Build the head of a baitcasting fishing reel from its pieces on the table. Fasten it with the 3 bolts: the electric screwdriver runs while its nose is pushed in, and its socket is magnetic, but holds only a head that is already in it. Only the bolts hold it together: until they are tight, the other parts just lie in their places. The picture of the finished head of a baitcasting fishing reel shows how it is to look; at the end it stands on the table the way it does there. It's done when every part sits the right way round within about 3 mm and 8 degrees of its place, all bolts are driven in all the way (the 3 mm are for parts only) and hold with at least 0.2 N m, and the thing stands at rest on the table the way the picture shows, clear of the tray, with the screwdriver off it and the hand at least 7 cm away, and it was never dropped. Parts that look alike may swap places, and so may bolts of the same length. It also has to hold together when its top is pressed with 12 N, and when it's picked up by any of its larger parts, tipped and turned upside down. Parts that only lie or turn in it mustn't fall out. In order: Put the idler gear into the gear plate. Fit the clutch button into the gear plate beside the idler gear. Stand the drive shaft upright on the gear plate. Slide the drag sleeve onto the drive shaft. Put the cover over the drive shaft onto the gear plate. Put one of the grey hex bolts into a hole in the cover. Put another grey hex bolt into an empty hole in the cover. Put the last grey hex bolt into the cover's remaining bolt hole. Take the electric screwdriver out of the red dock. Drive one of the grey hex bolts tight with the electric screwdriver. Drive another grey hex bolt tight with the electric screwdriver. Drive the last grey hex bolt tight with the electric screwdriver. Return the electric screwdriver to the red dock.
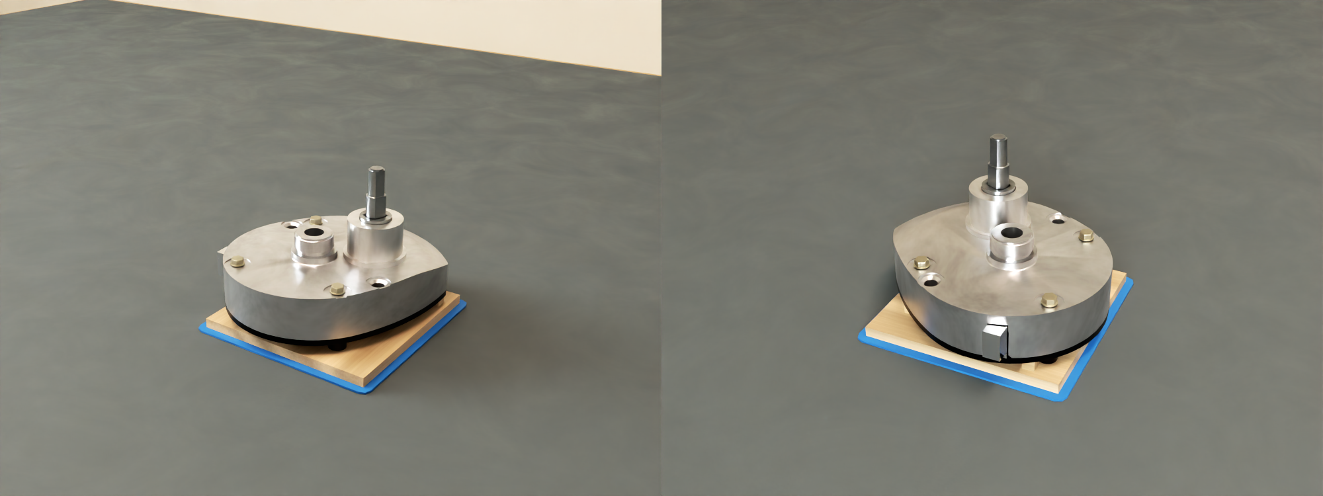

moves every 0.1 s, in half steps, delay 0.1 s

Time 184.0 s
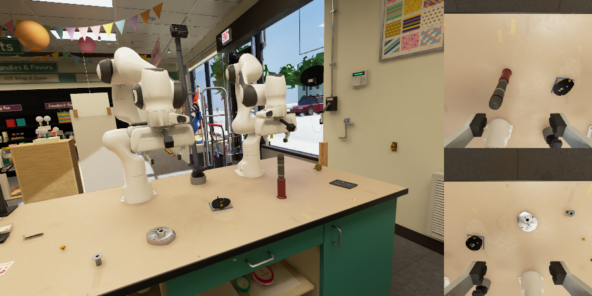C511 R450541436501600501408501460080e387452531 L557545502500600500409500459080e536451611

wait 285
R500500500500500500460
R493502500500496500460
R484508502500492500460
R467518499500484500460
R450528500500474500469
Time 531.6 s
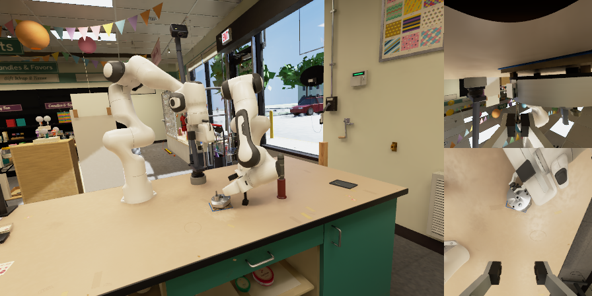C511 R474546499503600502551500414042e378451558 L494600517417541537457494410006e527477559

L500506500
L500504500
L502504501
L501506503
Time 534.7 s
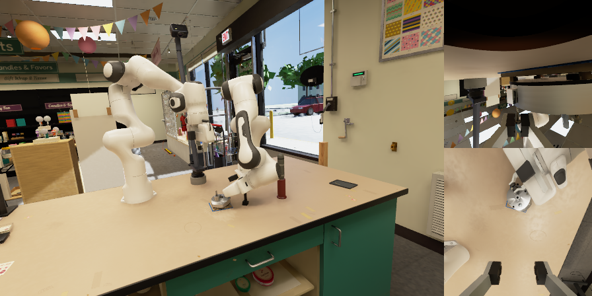C511 R474546499503600502551500414042e378451558 L494601517416541537457494410006e527477558

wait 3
L500502500
hold
L502502501
hold
L503502502
hold
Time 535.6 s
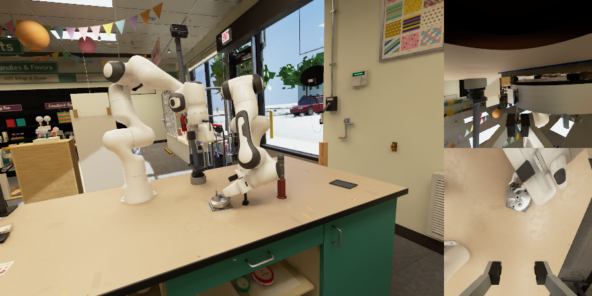C511 R474546499503600502551500414042e378451558 L494601517417541537457494410006e527477559

L501502503
hold
L496500502
hold
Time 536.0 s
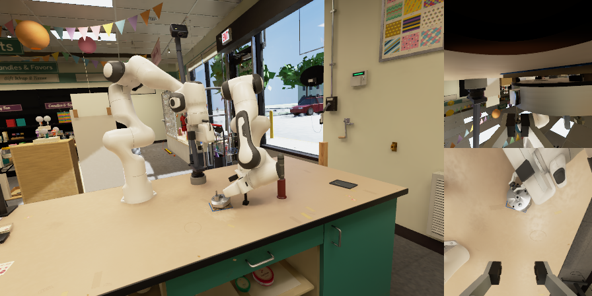C511 R474546499503600502551500414042e378451558 L495601517417541537457494410006e527477559

L498500499
hold
L499500497
hold
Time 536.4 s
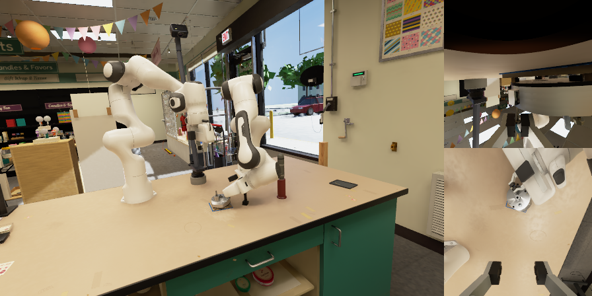C511 R474546499503600502551500414042e378451558 L494601517417541537457495410006e527477559

L502500497
L502500497
L502500497
L501500498
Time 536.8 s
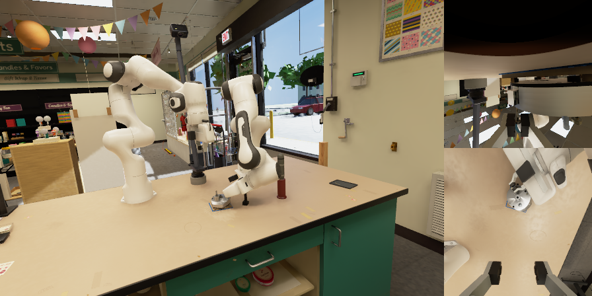C511 R474546499503600502551500414042e378451558 L495601517417541537457495410006e527478558

L503500499
L502502501
L499502502
hold
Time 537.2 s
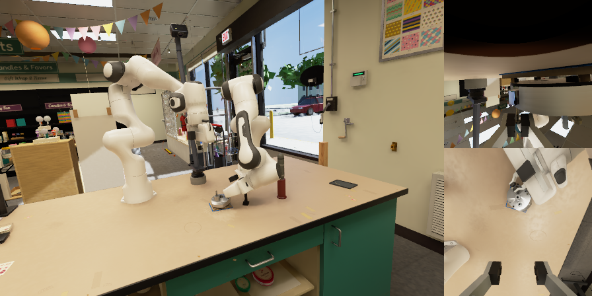C511 R474546499503600502551500414042e378451558 L495602517417541537457494410006e527478558

L497502501
hold
hold
hold
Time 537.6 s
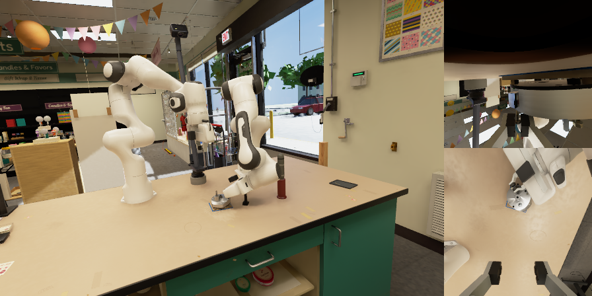C511 R474546499503600502551500414042e378451558 L495602517417541537457495410006e527478558

hold
hold
L500502500
L500506500
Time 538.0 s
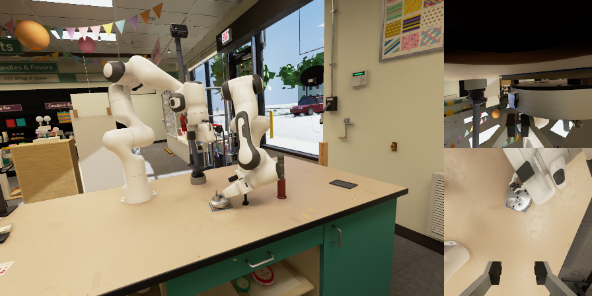C511 R474546499503600502551500414042e378451558 L494602517417541537457494410006e527478558

L500508500
L500508500
L500508500
L502506501
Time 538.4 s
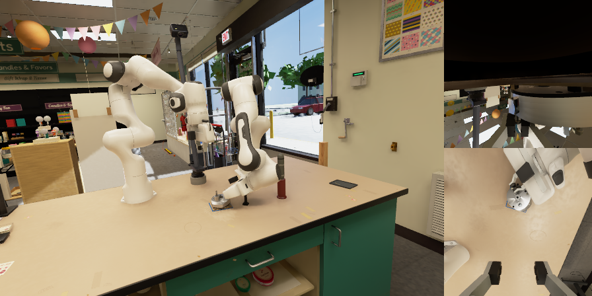C511 R474546499503600502551500414042e378451558 L494604517417541537457494410006e527479557

hold
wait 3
L500502500500500500515
L500502500500500500505
hold
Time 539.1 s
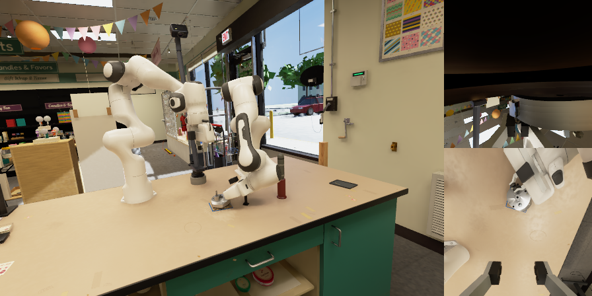C511 R474546499503600502551500414042e378451558 L495604517417541537457494410006e527479557

hold
L500500500
L500494500
L502484497
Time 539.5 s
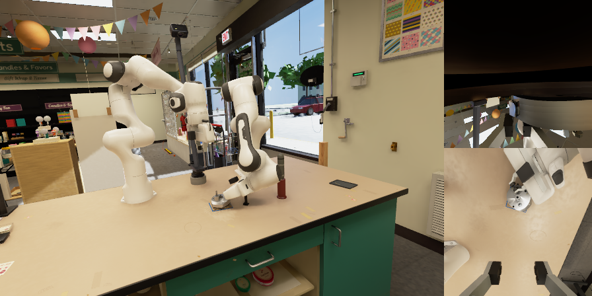C511 R474546499503600502551500414042e378451558 L495604517417541537457495410011e527479557

L505470496
L511458495
L514444493
L517438492
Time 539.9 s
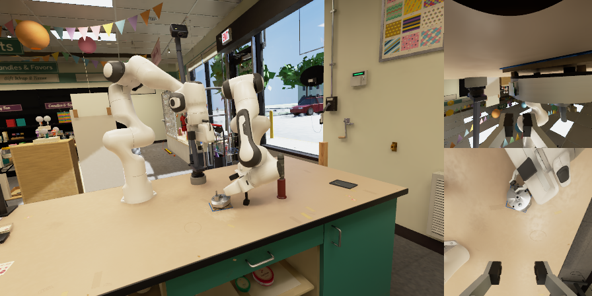C511 R474546499503600502551500414042e378451558 L496597516417541537457494410011e529474562

L513446494
L509462497
L506480499
hold
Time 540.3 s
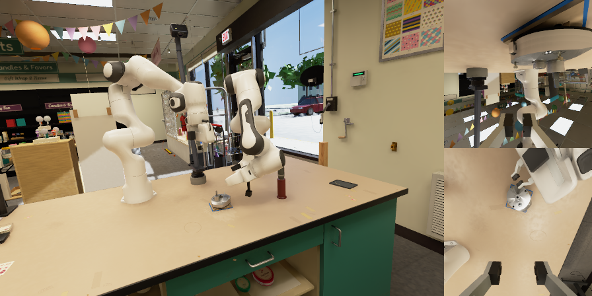C511 R474546499503600502551500414042e378451558 L499587515417541537458494410011e532469566

hold
hold
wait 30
L505494496
L510486492498502499500
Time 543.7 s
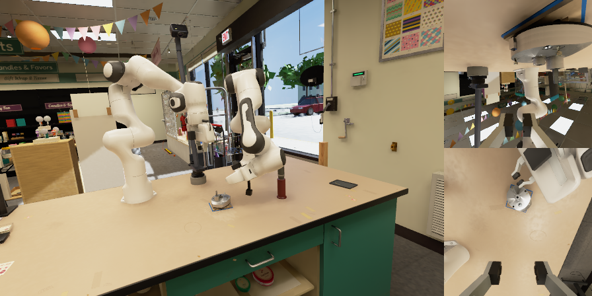C511 R474546499503600502551500414042e378451558 L499586515417541537457494410011e532469566

L521474483495502497500
L528460476494504494500
L541446465493506493500e508484520
L547436459491508492500
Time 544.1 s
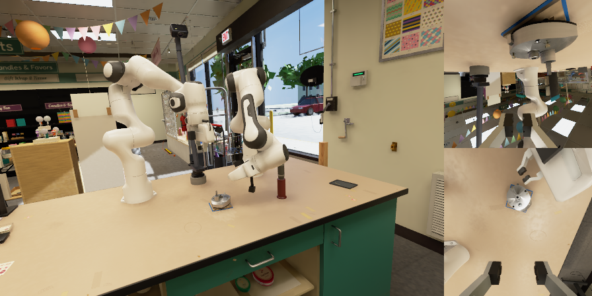C511 R474546499503600502551500414042e378451558 L504580511419545537455493411011e534466570

L553432456489510491500
L556428456489510491500
L559428455489508491500
L563430456489508491500
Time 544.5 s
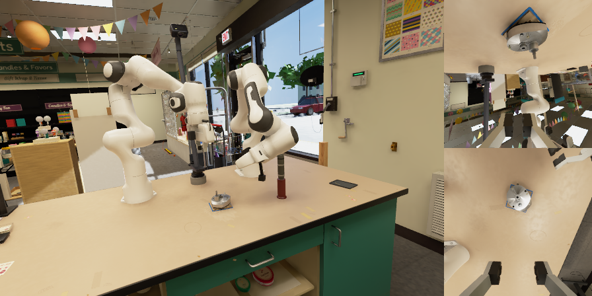C511 R474546499503600502551500414042e378451558 L514567503424552539450490414011e537463573

L570438460489510491500
L578446463488510489500
L584452465489510488500
L588456465489510488500
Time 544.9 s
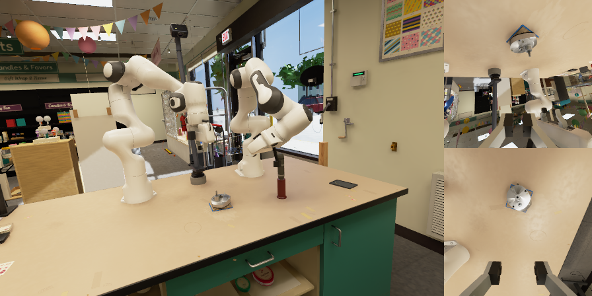C511 R474546499503600502551500414042e378451558 L532552493432563538442487419011e541463574

L592462470488510489500
L593470476488512489500
L595482484487512487500
L599492492487510487500
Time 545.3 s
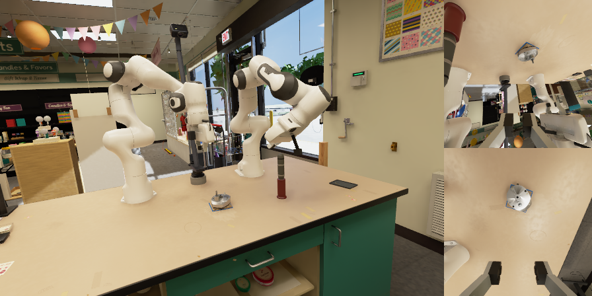C511 R474546499503600502551500414042e378451558 L552544488441572537435485426011e545465571

L605498498487510487500e512508489
L605502501487512487500
L600502505487512487500
L597504510487510487500
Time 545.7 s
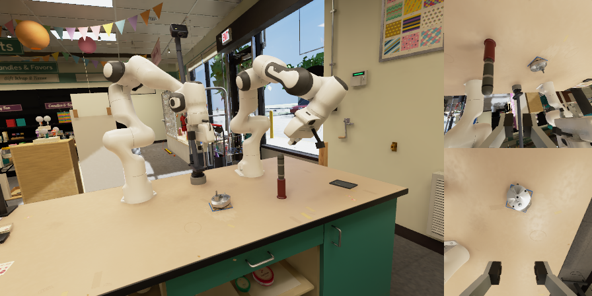C511 R474546499503600502551500414042e378451558 L574543487452581534427485433011e548466570

L590506520487510487500
L592502528486510486500
L594502536486510486500
L592506542487510487500
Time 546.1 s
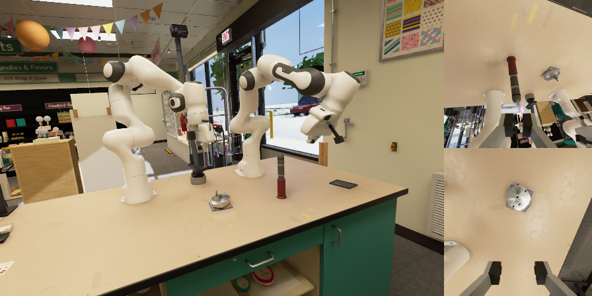C511 R474546499503600502551500414042e378451558 L592544491461587530422485439011e551465572

L587514546487510487500
L583524548487510487500
L577532554487510487500
L572540558487510487500e504486527
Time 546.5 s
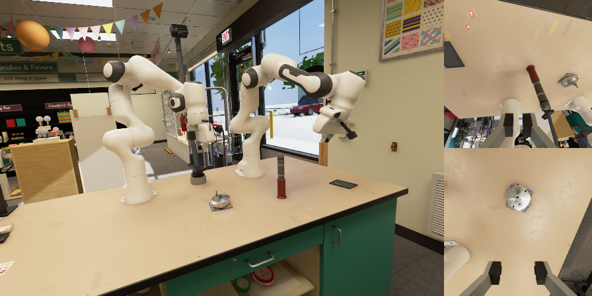C511 R474546499503600502551500414042e378451558 L611547501471593524416487447011e554462577

L568544560486510488500
L562548558488510489500
L559552559489508488500
L552556559489508488500
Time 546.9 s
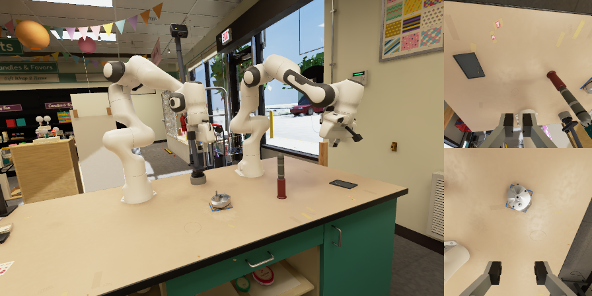C511 R474546499503600502551500414042e378451558 L627557515481597517411490455011e557460582

L545564562489508488500
L538568562488506489500
L532574557489506491500
L529576553489506491500
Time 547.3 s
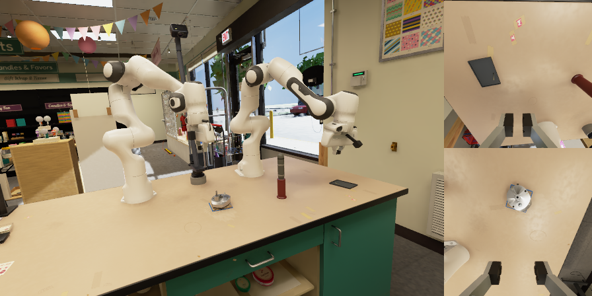C511 R474546499503600502551500414042e378451558 L637571528489599510408494461011e559460583

L529578551492506490500
L531576554492506490500
L529570551491506492500
L526558544491504492500e522520478
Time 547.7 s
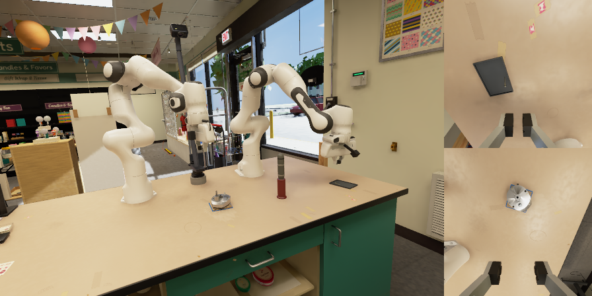C511 R474546499503600502551500414042e378451558 L643585538495600505406497466011e563463580

L518542531494504494500
L510530521
L505516511497500498500
L502508504498500499500
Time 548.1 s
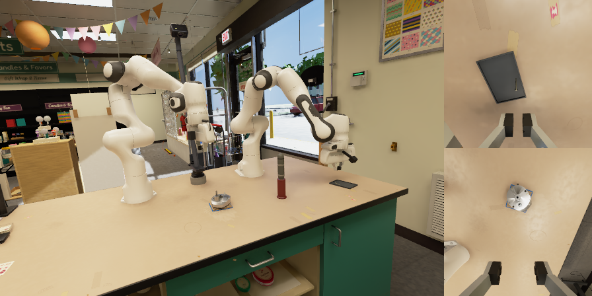C511 R474546499503600502551500414042e378451558 L647595545499600501405500469011e567466576

hold
L498500499
hold
hold
L500500500
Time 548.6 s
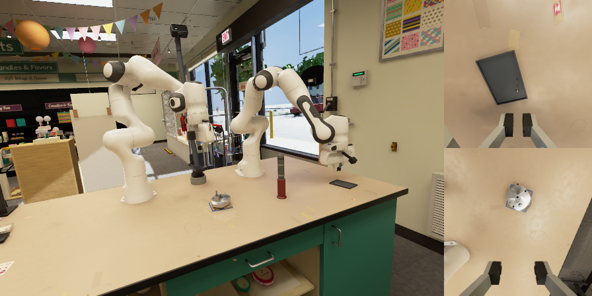C511 R474546499503600502551500414042e378451558 L647595545500600500405500469011e567466576

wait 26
L500500500500500500489
L499506502
L498516503
L494534508500498500500
L492548512
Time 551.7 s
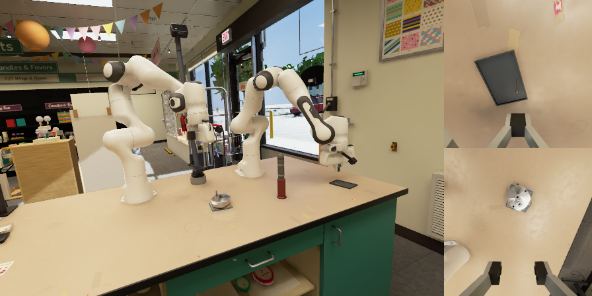C511 R474546499503600502551500414042e378451558 L647597546500600500405500469000e568467575

L492554512
L497552508
L499542504
L499528502
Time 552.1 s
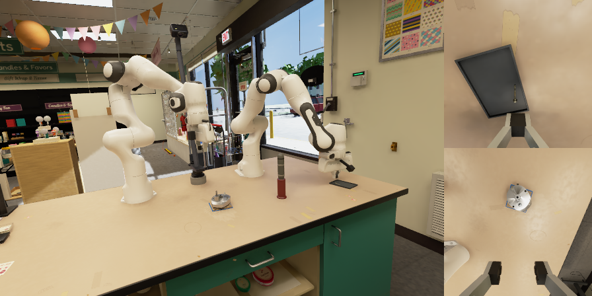C511 R474546499503600502551500414042e378451558 L646609548500600500405500468000e573473570

L498512499
L500504500
hold
hold
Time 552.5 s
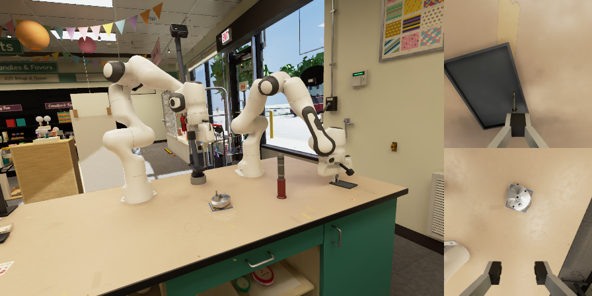C511 R474546499503600502551500414042e378451558 L645611548500600500405500468000e574474569

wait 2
L501502498
L501504498
L501506498
L500506500
L500506500
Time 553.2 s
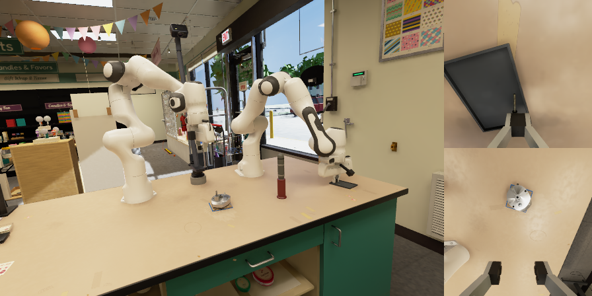C511 R474546499503600502551500414042e378451558 L646612548500600500405500468000e575475569

L502506501
L504504501
L507504504
L509506504
